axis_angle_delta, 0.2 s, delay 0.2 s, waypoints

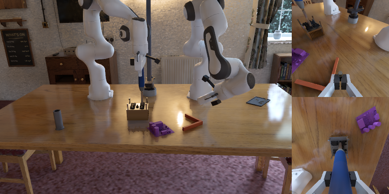R 404 -2 266, -1 0 -100, 100 0 -1, 32. L 448 333 134, -56 -65 -51, -77 64 3, 3. Camera 1678 177 585, -93 -12 -34, -11 99 -4

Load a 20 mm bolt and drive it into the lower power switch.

right position: 0.0 0.0 -0.4; rotation: 0.23 -0.91 0.34 0.8; gripper: 0.0
left position: -0.9 -5.6 1.1; rotation: -0.86 0.52 0.00 6.5; gripper: 0.0
